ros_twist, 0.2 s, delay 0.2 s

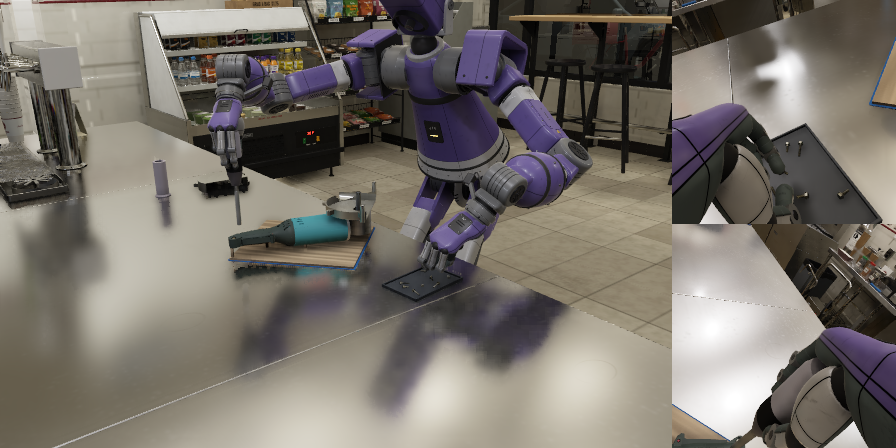R 681 -128 230, 1 7 -100, 87 50 5, 29, tips 15 24 124, 24 67 126, 6 69 124, -10 43 55. L 540 315 34, -7 -31 -95, -97 25 -1, 5, tips 17 -33 106, 18 -61 108, 6 -43 74, -10 -40 66. Base. Camera 1572 925 572, -72 -61 -34, -64 77 -2

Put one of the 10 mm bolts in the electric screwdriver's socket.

right_twist: {linear: {x: 0.000, y: 0.000, z: 0.000}, angular: {x: 0.00, y: 0.00, z: 0.00}}
right_gripper: {position: 0.014}
right_thumb: {thumb_x: 0.000, thumb_y: 0.000, thumb_z: 0.000}
right_index: {index_x: 0.000, index_y: 0.000, index_z: 0.000}
right_middle: {middle_x: 0.000, middle_y: 0.000, middle_z: 0.000}
right_ring: {ring_x: 0.000, ring_y: 0.000, ring_z: 0.000}
left_twist: {linear: {x: -0.004, y: -0.007, z: -0.033}, angular: {x: 0.00, y: 0.00, z: 0.00}}
left_gripper: {position: 0.005}
left_thumb: {thumb_x: 0.000, thumb_y: 0.000, thumb_z: 0.000}
left_index: {index_x: 0.000, index_y: 0.000, index_z: 0.000}
left_middle: {middle_x: 0.000, middle_y: 0.000, middle_z: 0.000}
left_ring: {ring_x: 0.000, ring_y: 0.000, ring_z: 0.000}
cmd_vel: {linear: {x: 0.000, y: 0.000}, angular: {z: 0.00}}
